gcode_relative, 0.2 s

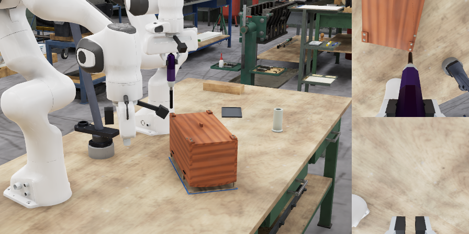R 440 -460 300, 0 0 -100, 61 -79 0, 11. L 256 101 373, -1 1 -100, -60 -80 0, 28. Camera 1131 -1455 757, -46 83 -32, 88 48 -1

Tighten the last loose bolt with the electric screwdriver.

T2 G91 G1 X2.6 Y-1.2 Z-3.2 A0.0 B0.0 C0.0 S0.5
